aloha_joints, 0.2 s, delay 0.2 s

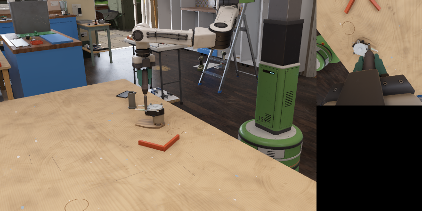R joints -50 75 84 88 -74 -95 -117, 838 37 229, 1 1 -100, 99 -16 1, 32. Torso joints 486. Base. Camera 1453 1291 645, -45 -82 -36, -87 49 -4
[-0.878, 1.312, 1.474, 1.537, -1.299, -1.655, -2.042, 0.34, 0.486, 0.000, 0.000, 0.000]

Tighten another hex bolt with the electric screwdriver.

[-0.879, 1.303, 1.480, 1.533, -1.289, -1.647, -2.039, 0.00, 0.486, 0.000, 0.000, 0.000]
